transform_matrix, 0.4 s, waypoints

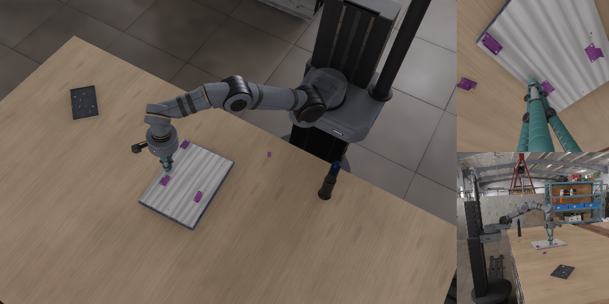R 582 -343 37, 1 0 -100, -7 100 0, 3. Base. Camera 1207 264 1475, -46 -27 -84, -52 85 2
matrix: -0.998 -0.067 0.006 0.582 -0.067 0.998 0.001 -0.343 -0.006 0.000 -1.000 0.037; gripper: 0.003
base: 0.000 0.000 0.000

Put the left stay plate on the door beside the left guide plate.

matrix: -0.998 -0.060 0.005 0.581 -0.060 0.998 -0.014 -0.343 -0.004 -0.014 -1.000 0.033; gripper: 0.001
